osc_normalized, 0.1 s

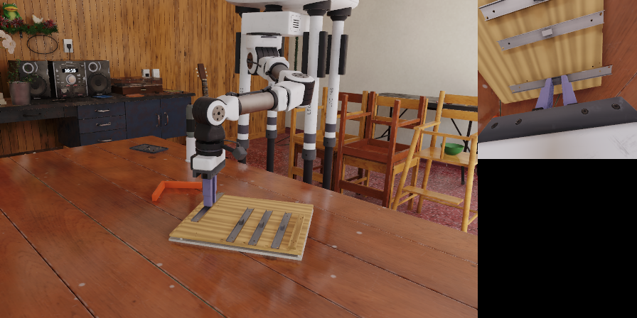R 841 183 74, 0 0 -100, 96 28 0, 17. Base. Camera 1598 730 439, -82 -50 -27, -53 85 2

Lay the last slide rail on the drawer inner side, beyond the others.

[0.001, 0.002, -0.005, 0.000, 0.000, 0.000, 0.80, 0.000, 0.000, 0.000]
